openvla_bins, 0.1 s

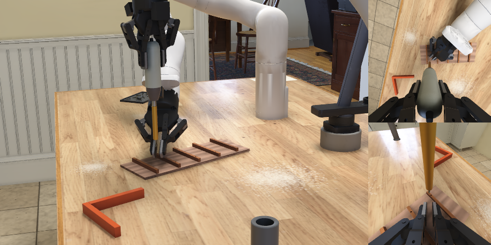R -60 57 1295, -7 82 -57, -99 0 12, 10. L -69 -142 1203, 3 96 27, 84 -17 52, 36. Camera 450, -3 -96 -27

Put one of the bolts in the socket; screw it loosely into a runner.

129 132 129 130 129 127 30 127 130 126 128 128 128 77
